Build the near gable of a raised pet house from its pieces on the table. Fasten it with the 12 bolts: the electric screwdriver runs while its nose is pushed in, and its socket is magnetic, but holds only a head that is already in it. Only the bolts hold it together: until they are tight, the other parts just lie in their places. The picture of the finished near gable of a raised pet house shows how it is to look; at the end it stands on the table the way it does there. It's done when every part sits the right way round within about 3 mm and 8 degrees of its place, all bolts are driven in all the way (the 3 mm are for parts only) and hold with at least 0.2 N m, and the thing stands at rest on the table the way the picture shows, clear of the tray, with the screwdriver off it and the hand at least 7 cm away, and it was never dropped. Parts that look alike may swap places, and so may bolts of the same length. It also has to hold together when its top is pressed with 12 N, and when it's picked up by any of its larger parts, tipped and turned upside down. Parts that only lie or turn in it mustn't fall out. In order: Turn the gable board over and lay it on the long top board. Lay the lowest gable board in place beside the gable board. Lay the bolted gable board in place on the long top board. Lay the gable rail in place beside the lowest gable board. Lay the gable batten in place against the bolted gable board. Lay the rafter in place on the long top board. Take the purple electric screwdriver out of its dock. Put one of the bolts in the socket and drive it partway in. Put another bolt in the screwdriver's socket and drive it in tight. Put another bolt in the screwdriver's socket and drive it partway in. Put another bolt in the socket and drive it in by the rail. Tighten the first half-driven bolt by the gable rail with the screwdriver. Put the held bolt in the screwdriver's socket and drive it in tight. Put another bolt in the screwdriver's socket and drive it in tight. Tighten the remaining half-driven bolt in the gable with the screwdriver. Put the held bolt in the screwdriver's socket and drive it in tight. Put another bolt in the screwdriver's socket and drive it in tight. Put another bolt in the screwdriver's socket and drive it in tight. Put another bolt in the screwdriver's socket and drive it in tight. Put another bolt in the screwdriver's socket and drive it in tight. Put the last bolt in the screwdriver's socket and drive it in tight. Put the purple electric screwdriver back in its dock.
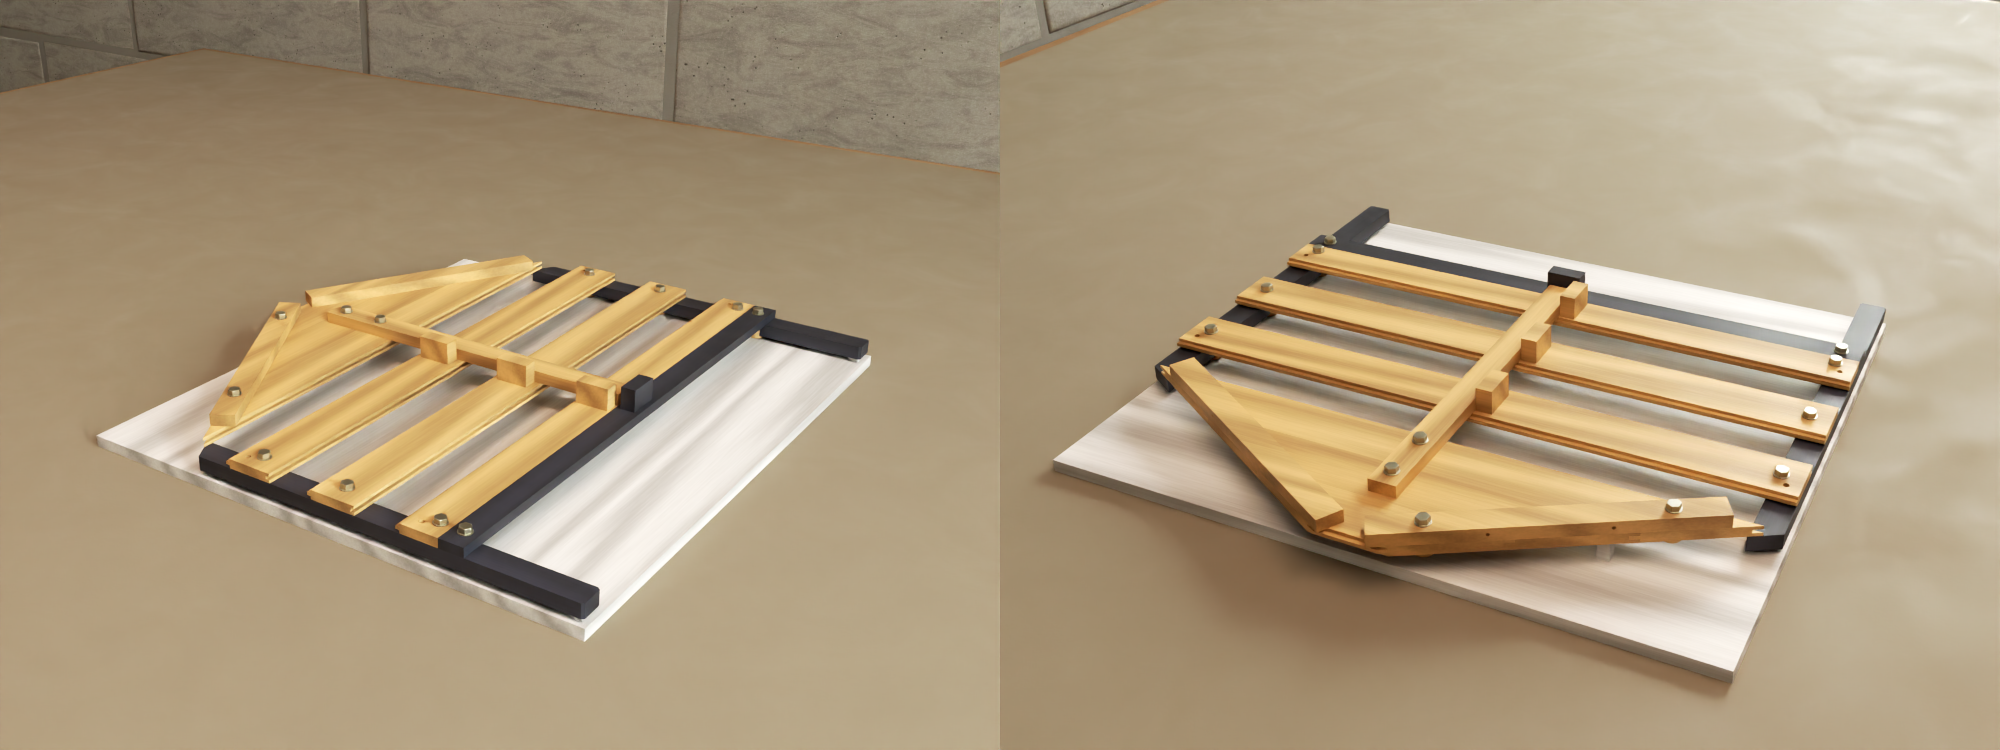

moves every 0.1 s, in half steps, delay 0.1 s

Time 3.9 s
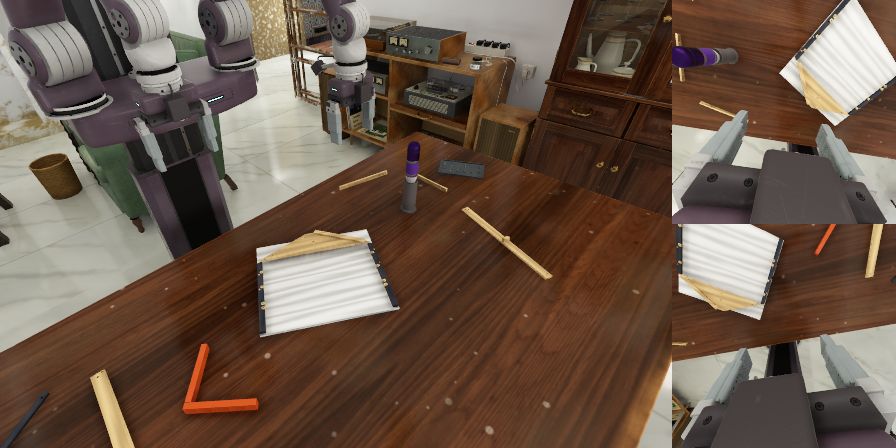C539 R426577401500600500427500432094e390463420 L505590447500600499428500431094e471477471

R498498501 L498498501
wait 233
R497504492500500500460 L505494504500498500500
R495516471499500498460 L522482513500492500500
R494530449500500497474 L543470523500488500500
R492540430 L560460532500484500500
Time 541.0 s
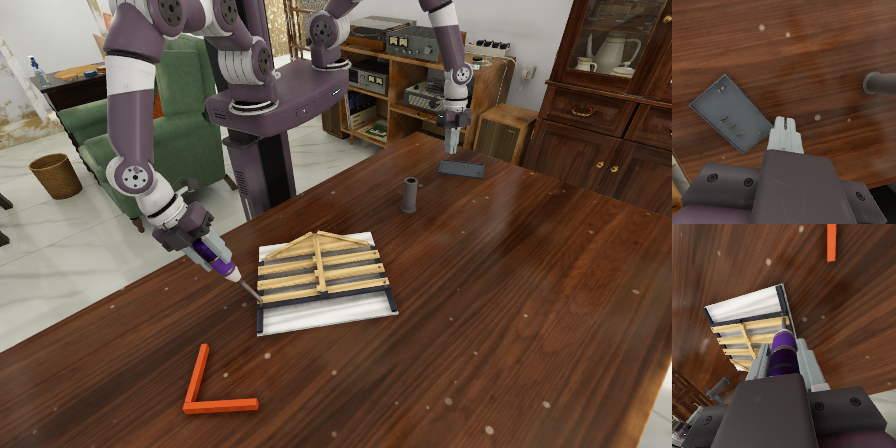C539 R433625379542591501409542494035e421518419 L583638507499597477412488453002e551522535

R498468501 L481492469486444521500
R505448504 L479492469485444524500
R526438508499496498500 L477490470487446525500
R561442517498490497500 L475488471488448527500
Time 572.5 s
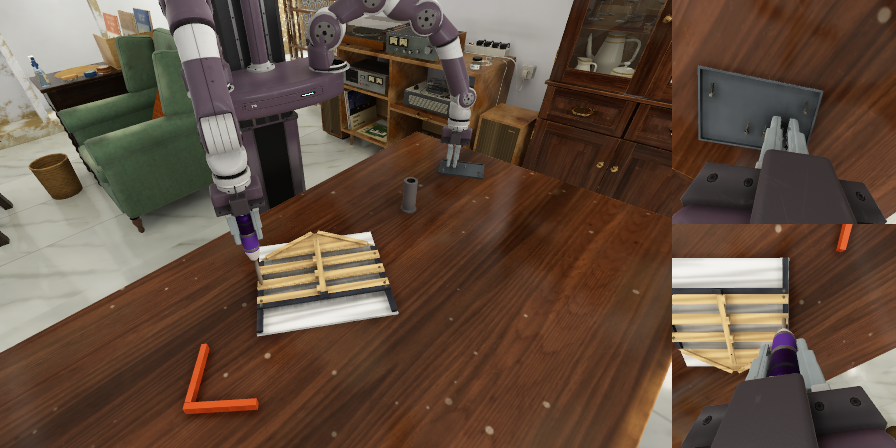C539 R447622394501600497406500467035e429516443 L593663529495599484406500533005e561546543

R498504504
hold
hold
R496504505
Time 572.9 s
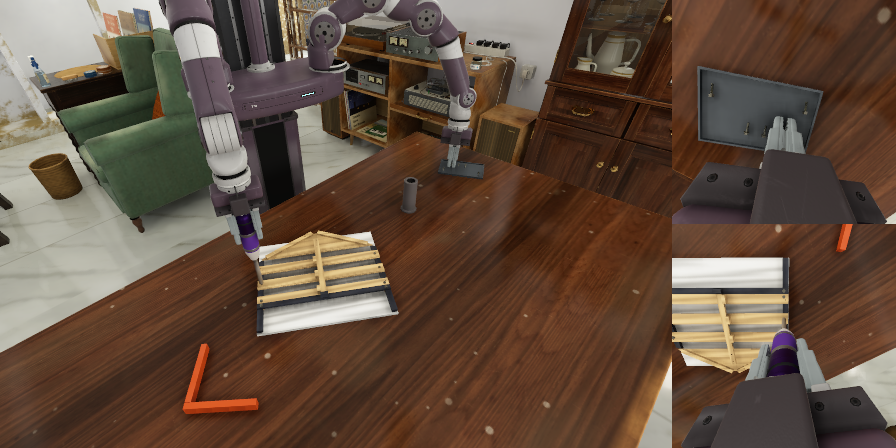C539 R447622394501600497406500467035e429516443 L593663529495599484406500533005e561546543

hold
R495504504 L500498503508500497500
L501498504515500494500
L501498504517500492500
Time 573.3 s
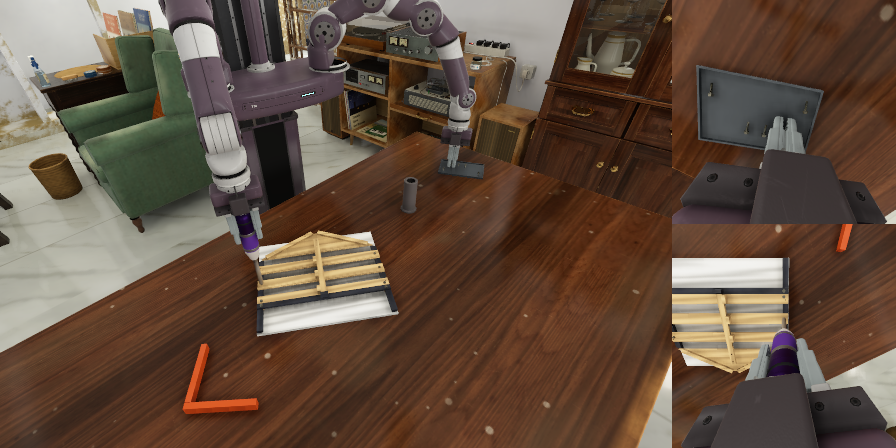C539 R447622394501600497406500467035e429516443 L594663530497599489406500533005e560545541

R497504502 L500500503517500492500
hold
R498504504 L496500501504500499495
L497500502
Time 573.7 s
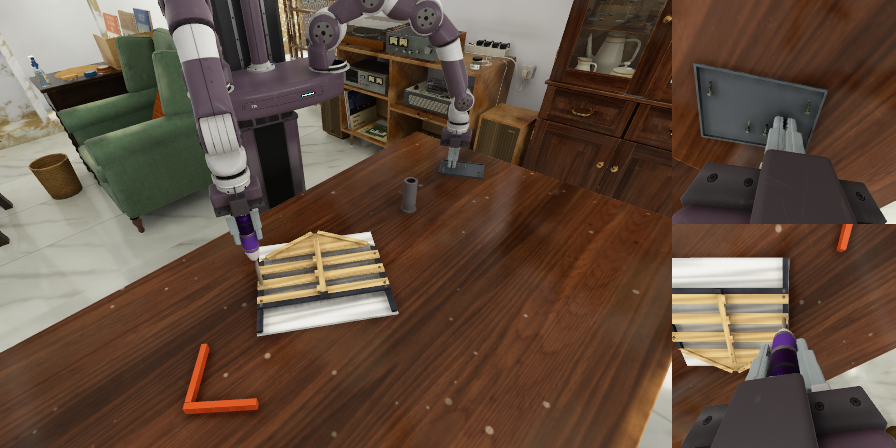C539 R447622394501600497406500467035e429516443 L594663530500600497406501533002e560545538

R496504505
hold
R496504505 L497500500
hold
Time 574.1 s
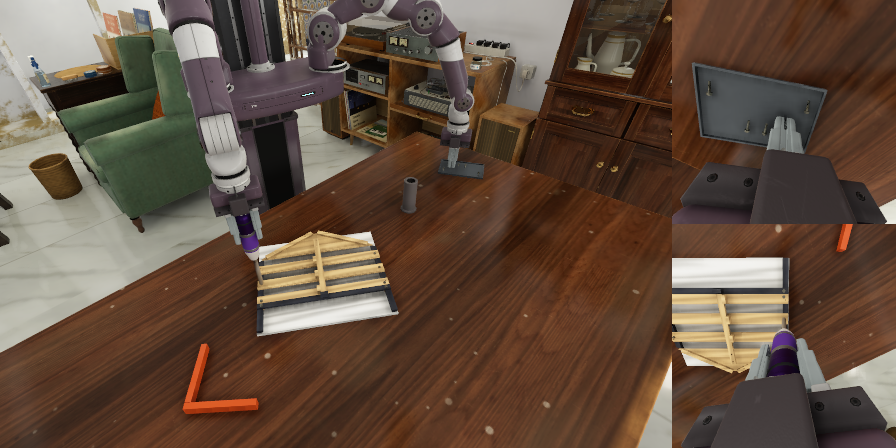C539 R447622394502600497406500467035e429516443 L594663530500600497406501533002e560545538

hold
R497504502
hold
R498500501
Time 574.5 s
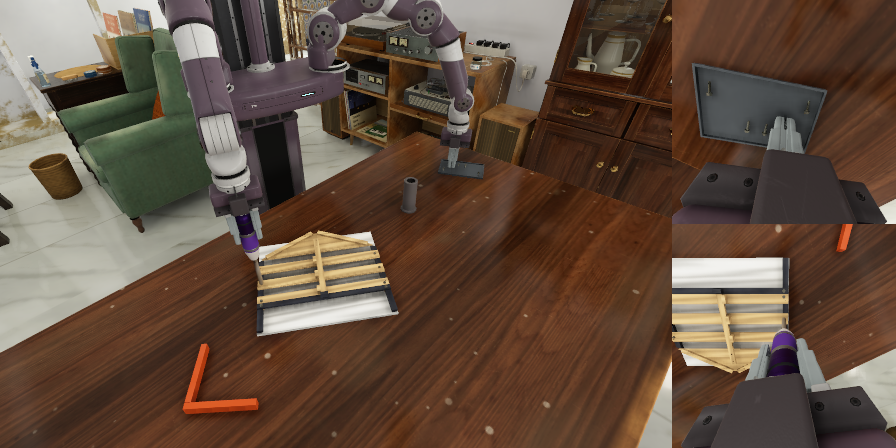C539 R447622394502600497406500467035e429516443 L594663530500600497406501533002e560545538

R498496501
hold
hold
hold
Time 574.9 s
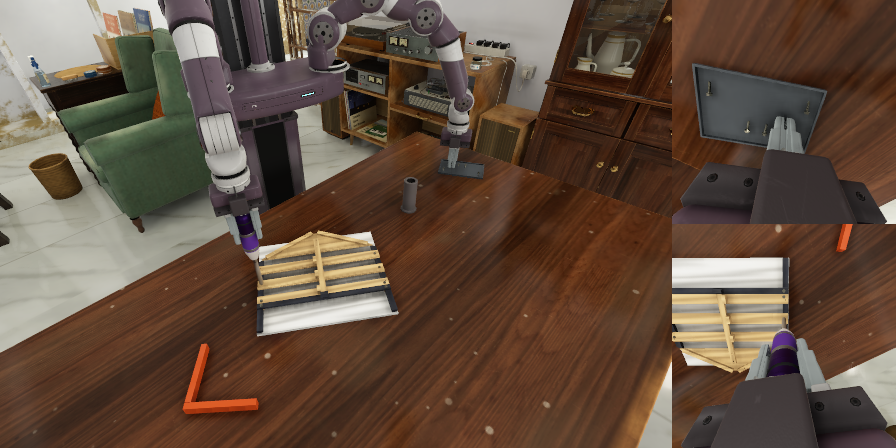C539 R447621394501600497406500467035e429516443 L594663530500600497406501533002e560545538

hold
hold
hold
hold
